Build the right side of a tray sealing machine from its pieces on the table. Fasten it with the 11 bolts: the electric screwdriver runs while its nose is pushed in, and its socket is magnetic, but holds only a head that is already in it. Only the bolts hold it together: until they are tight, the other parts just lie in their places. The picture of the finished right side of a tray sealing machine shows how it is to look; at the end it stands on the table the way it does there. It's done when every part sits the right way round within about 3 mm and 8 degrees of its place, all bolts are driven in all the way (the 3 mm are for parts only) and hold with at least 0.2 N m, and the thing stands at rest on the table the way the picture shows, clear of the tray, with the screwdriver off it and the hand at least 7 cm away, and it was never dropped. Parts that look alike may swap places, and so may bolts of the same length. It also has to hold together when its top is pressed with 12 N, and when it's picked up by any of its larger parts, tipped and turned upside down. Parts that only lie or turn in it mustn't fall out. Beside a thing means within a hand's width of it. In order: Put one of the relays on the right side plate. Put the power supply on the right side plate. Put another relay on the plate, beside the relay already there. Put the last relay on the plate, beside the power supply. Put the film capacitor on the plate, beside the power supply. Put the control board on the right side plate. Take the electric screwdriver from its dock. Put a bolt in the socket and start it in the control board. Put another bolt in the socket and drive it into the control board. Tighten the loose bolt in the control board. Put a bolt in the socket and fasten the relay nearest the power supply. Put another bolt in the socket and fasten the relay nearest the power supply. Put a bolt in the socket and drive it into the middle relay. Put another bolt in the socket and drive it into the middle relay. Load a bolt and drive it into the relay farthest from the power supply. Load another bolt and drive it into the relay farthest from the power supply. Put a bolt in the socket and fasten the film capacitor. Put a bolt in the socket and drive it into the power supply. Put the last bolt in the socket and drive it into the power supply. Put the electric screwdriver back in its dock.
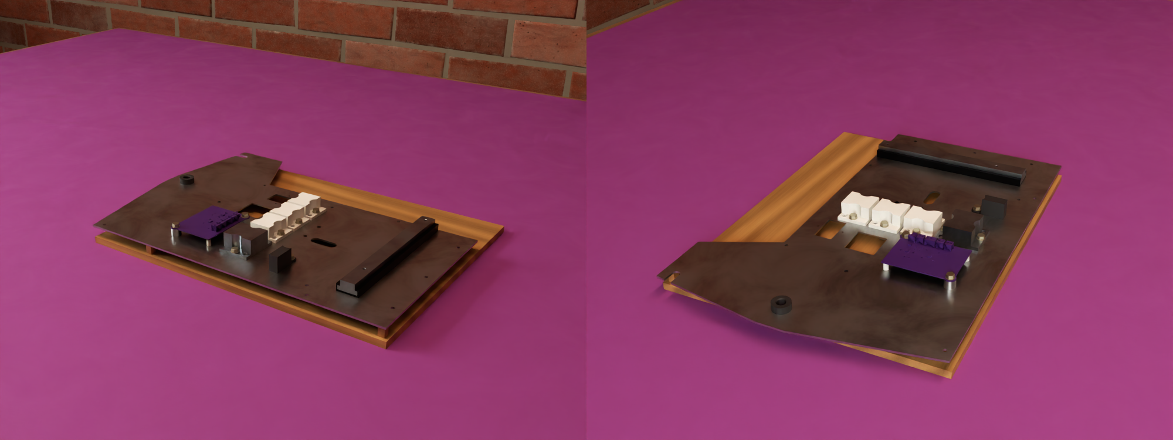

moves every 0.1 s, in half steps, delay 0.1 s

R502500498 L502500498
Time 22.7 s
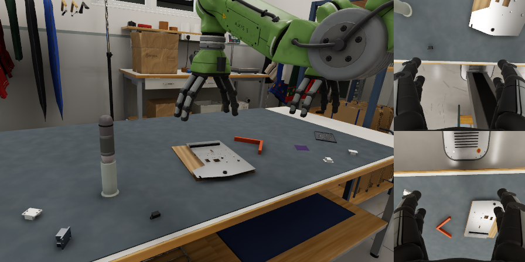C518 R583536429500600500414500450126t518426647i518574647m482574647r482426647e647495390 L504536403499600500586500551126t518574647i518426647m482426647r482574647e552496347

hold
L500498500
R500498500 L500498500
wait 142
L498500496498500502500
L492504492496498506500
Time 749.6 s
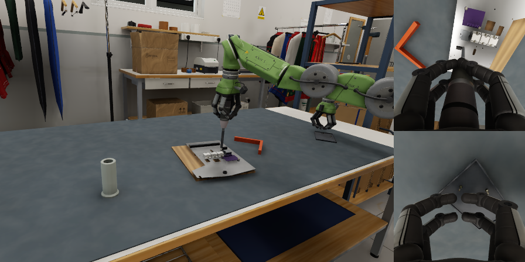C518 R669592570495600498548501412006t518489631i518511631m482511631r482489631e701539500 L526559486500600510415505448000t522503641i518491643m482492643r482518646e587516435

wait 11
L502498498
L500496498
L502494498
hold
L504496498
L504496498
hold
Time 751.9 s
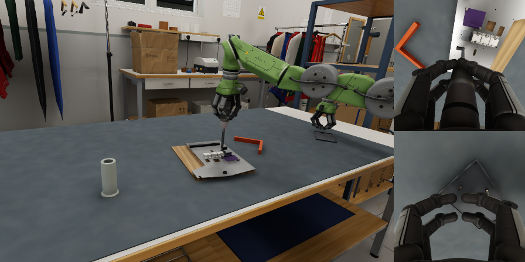C518 R669592570495600498548501412006t518489631i518511631m482511631r482489631e701539500 L527560487501600510415506448000t522503641i518491643m482492643r482518646e587516435

L502494498
hold
L502496496
L504498496
L504498498
hold
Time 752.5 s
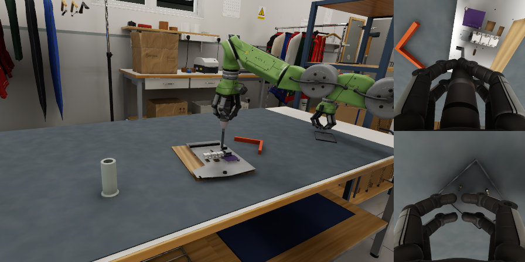C518 R669592570495600498548501412006t518489631i518511631m482511631r482489631e701539500 L526560486501600510415506448000t522503641i518491643m482492643r482518646e587516435

L502496498
hold
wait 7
L502498500
L502500500
hold
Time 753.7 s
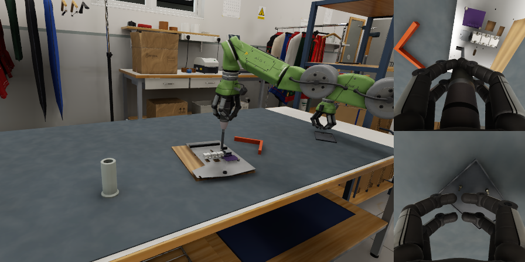C518 R669592570495600498548501412006t518489631i518511631m482511631r482489631e701539500 L526561487501600510415506448000t522503641i518491643m482492643r482518646e587516435

L504498498
L504498500
hold
L500498500
L500498498
L500498496
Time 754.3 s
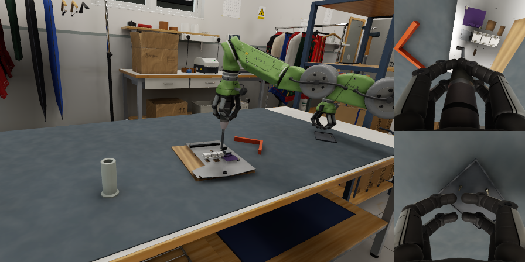C518 R669592570495600498548501412006t518489631i518511631m482511631r482489631e701539500 L526561487500600510415506448000t522503641i518491643m482492643r482518646e587516435

L502498494
hold
L504498496
L506498498
L504498500
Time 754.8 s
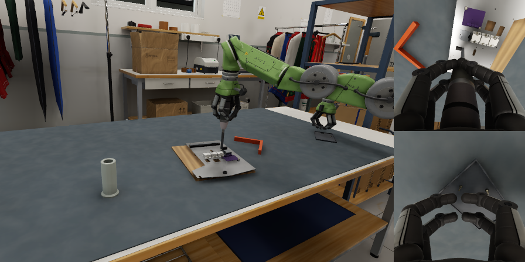C518 R669592570495600498548501412006t518489631i518511631m482511631r482489631e701539500 L526561486501599510415506448000t522503641i518491643m482492643r482518646e587517435

L504496502
hold
L502496500
L500498498
hold
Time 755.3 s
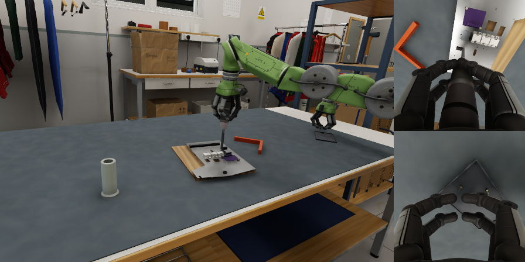C518 R669592570495600498548501412006t518489631i518511631m482511631r482489631e701539500 L526561487500600510415505448000t522503641i518491643m482492643r482518646e587516435

hold
hold
hold
hold
hold
hold
hold
hold
hold
hold
L502496498
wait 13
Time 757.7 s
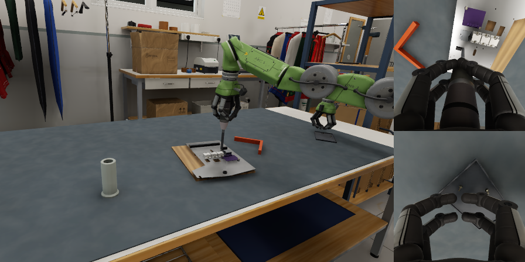C518 R669592570495600498548501412006t518489631i518511631m482511631r482489631e701539500 L526561486501600510415506448000t522503641i518491643m482492643r482518646e587516435

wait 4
L502500500
L502504498
L504506498
hold
L502508498
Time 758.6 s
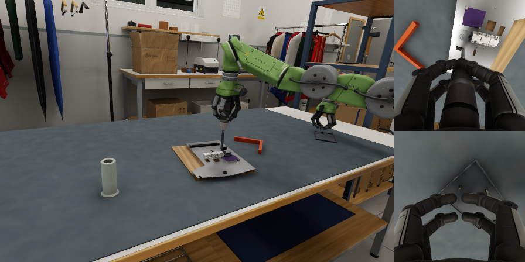C518 R669592570495600498548501412006t518489631i518511631m482511631r482489631e701539500 L526561487500599510415506448000t522503641i518491643m482492643r482518646e587517435

L502510498
hold
L502508498
hold
L502508498
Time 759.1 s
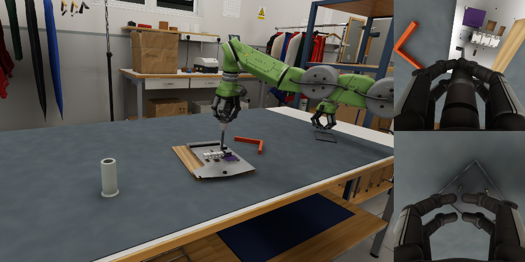C518 R670592570495600498548501412006t518489631i518511631m482511631r482489631e701539500 L526562487500600510415505448000t522503641i518491643m482492643r482518646e587517435

hold
hold
hold
L502508498e502492500
L502510498
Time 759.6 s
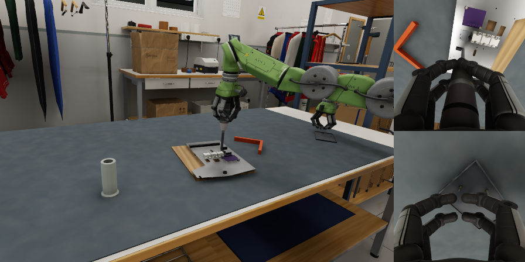C518 R669592570495600498548501412006t518489631i518511631m482511631r482489631e701539500 L526562487500600510415505448000t522503641i518491643m482492643r482518646e587517435

hold
hold
L502512498
hold
hold
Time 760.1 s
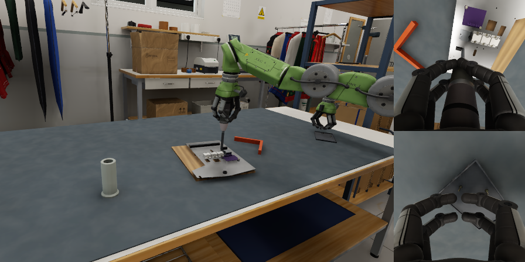C518 R670592570495600498548501412006t518489631i518511631m482511631r482489631e701538500 L526562487500599510415505448000t522503641i518491643m482492643r482518646e587516435

R500500498
R500504498
R502510498
R502516498 L502512498
R502520498500498500500
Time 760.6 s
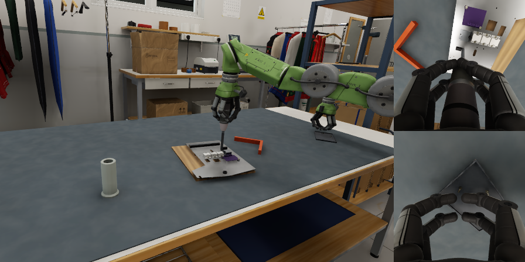C518 R670595570495600498548501412006t518489631i518511631m482511631r482489631e702539500 L526562487500599510415505448000t522503641i518491643m482492643r482518646e587516435

R500524498
R502524496
R500518496
R500514498
L504512498
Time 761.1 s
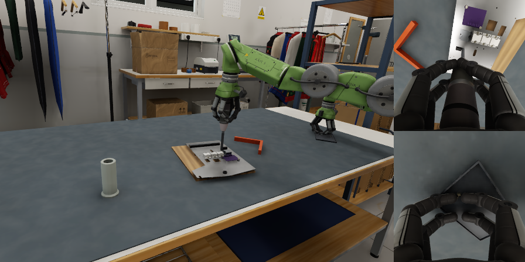C518 R670600569495600498548500412006t518489631i518511631m482511631r482489631e702540499 L526563487500600510415505448000t522503641i518491643m482492643r482518646e587516435

R500504500
L502512498
hold
R500504498t500501501i500500501m500499500r500500501 L502512498
Rt500505501i500496501m500495500r500504501
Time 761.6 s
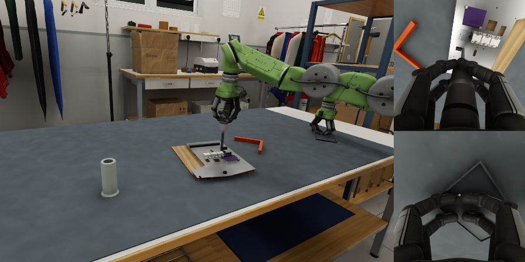C518 R670600570495600498548501412005t518490630i518511630m482511631r482490630e702540500 L526563487500599510415505448000t522503641i518491643m482492643r482518646e587516435

L502514498
Rt500504500i500495500m500495500r500505500
Rt500500499i500499499m500498499r500501499
Rt500502498i500495497m500495496r500505496
hold
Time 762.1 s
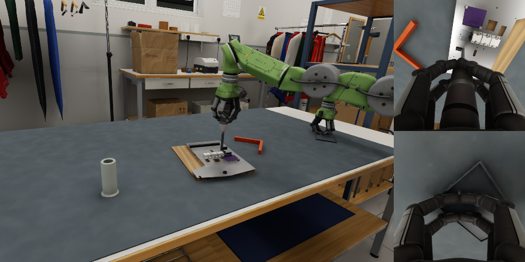C518 R670600570495600498548501412000t518494630i518507630m482506630r482494630e702540500 L526563487500599510415505448000t522503641i518491643m482492643r482518646e587516435

Ri500495498m500495497
Rt500503498i500494497m500494497r500506497
Rt500504498i500493497
Ri500492496m500493496r500507496 L504514498t496495497
Rt500505498m500492496r500508496
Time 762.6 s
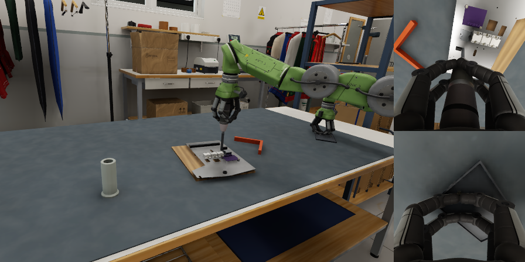C518 R670600570496600498548501412000t518494630i518507630m482506630r482494629e702540500 L526563487500599510415505447000t522502640i518491643m482492643r482518646e587516435

Rt500506497i500491495m500491495r500509495
Ri500490495 L502506496
L502498496
L502484498
L502470498
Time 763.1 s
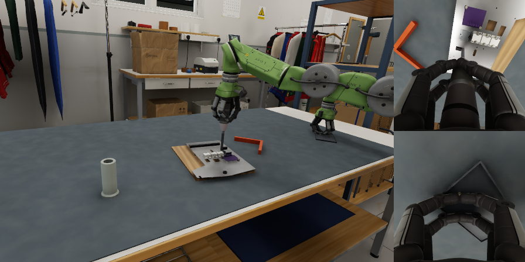C518 R670600570496600498548501412000t518494630i518507630m482506630r482494629e702540500 L526562486500599510415505448000t522502641i518491643m482492643r482518646e587516435

L502462500
L504464498
L504482500
L502490500
hold
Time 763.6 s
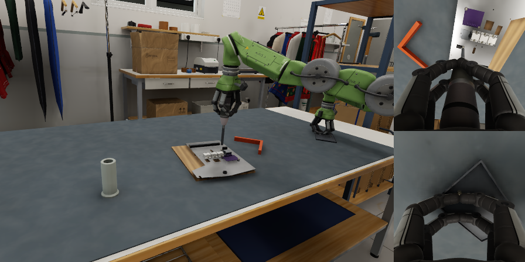C518 R670600570496600499548501412000t518494630i518507630m482506630r482495629e702541499 L526556487500599510415506448000t522503641i518491643m482492643r482518646e587512435

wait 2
Rt500507495i500488493m500489493r500511494
R502500498t500508495i500487492m500488492r500512493
R502496498m500487492
R502488498t500508494i500486491r500512492
R504480496
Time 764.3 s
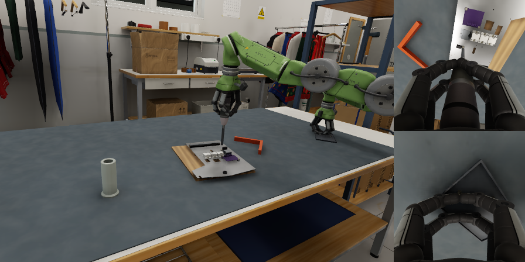C518 R669600570496600498548501412000t518495630i518507630m482505630r482495629e702540500 L526556487501600510415506448000t522503641i518491643m482492643r482518646e587512435

R504474498t500507495
R502476498
R502482500
R502490498
hold
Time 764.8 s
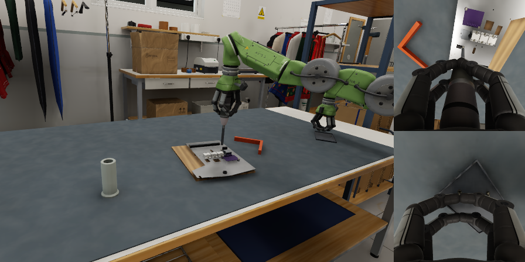C518 R670595569495600498548501412000t518495630i518507630m482505630r482495629e702539500 L526556487501599510415506448000t522503641i518491643m482492643r482518646e587512435

hold
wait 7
Rt500507496i500486490
hold
hold
hold
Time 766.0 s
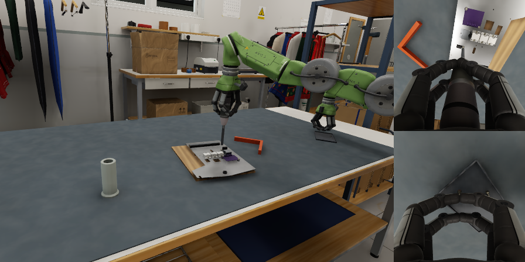C518 R670594569495600498548501412000t518495630i518507630m482505630r482495629e702539500 L526556487501600510415506448000t522503641i518491643m482492643r482518646e587512435

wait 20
Ri500486489
hold
hold
hold
hold
hold
hold
hold
hold
hold
hold
hold
hold
hold
hold
hold
hold
Ri500485489
hold
Rt500506497
hold
hold
R502496500t500509494i500488492m500486492r500513492 L502492498
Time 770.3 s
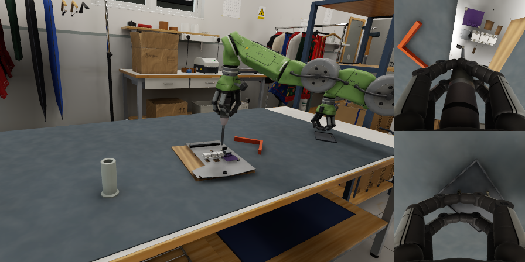C518 R670594569495600498548501412000t518495630i518505629m482505630r482495629e702539500 L526556487501600510415506448000t522503641i518491643m482492643r482518646e587512435

R502488500 L502484498
R502472498t500508495e498474502 L504470498e498474504
R504456496e498454502 L504454498e498456502
R504446498i500487492m500486491r500514492e498442502 L504442498e498444504
R504444498e498442504 L504442498e496442504
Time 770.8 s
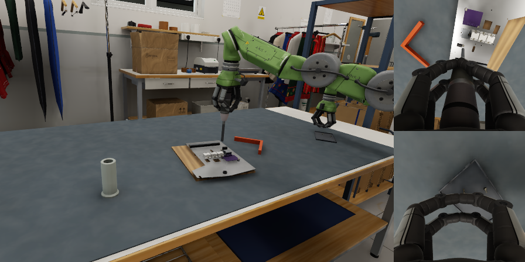C518 R669589570495600498548501413000t518496630i518505629m482505630r482495630e702534500 L526551487500599510415506448000t522503641i518491643m482492643r482518646e587507435

R502446498e498444504 L502442498
R502454498e498450502 L502448498
R502466498 L502462498
R502482498 L504480498
hold
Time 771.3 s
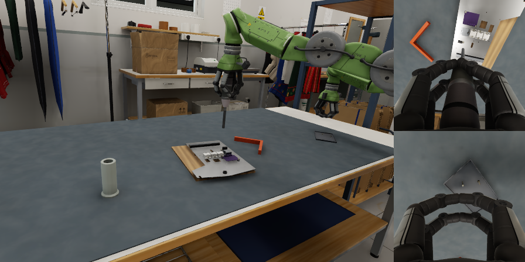C518 R670576570495600498548501412000t518496630i518505630m482505630r482495630e702521500 L526538487500599510415506448000t522503641i518491643m482492643r482518646e587494435

L502492500
hold
hold
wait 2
L504496498
R498498496500506502500 L510496500502500498500
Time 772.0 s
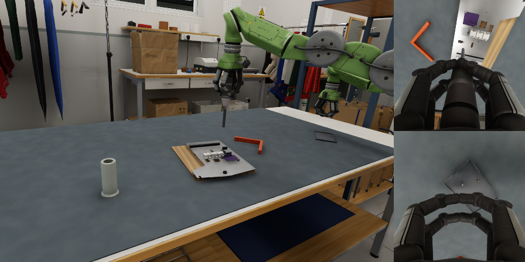C518 R670575569495600498548501412000t518496630i518505630m482505630r482495630e702521500 L526537487501600510415506448000t522503641i518491643m482492643r482518646e587493435

R492500490498518502500 L520498503504500494500
R479502483494534506500 L534500506508500490500
R465504478490552508500 L548504510511500483500
R457506470484566509500 L561508511513500479500
R453508468480576511500 L569512511515500477500
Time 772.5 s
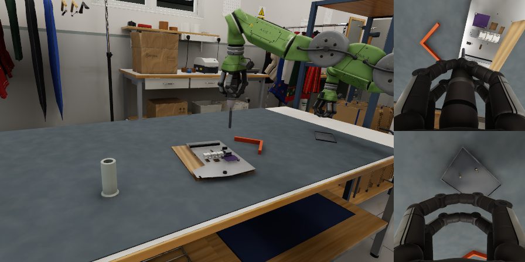C518 R664576567491599496525498403000t518496630i518505630m482505630r482495630e701520499 L533538489508598515416515448000t522503641i518491643m482492643r482518646e589494434

R452510466478582511500 L573516513515500475500
R452510464474582509500 L575518515515500473500e518528489
R454512462472580505500 L573520515515500473500
R456514462470582505500 L571524517517500473500
R458514462466580504500 L571524517517500473500
